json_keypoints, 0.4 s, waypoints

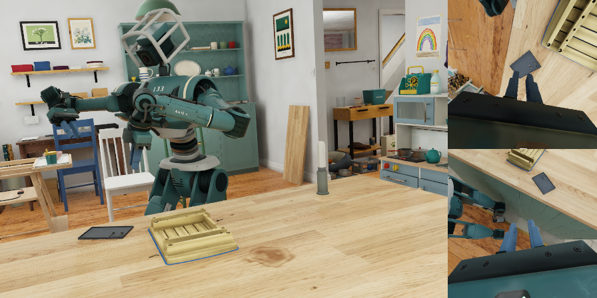R 375 -172 294, 0 64 -77, 97 17 15, 24. L 452 274 224, 0 -38 -92, 40 85 -35, 16. Base. Camera 1226 1255 447, -77 -62 -16, -61 79 -8
{"right": {"points": [374.3, -249.1, 386.6, 353.5, -176.0, 291.2, 396.0, -168.6, 297.6]}, "left": {"points": [452.3, 319.9, 334.5, 459.6, 289.3, 217.3, 445.2, 258.9, 229.8]}, "base": [0.0, 0.0, 0.000]}

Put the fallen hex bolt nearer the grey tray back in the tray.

{"left": {"points": [541.4, 396.6, 253.5, 548.8, 399.3, 132.4, 534.5, 366.7, 136.1]}, "base": [0.0, 0.1, 0.000]}
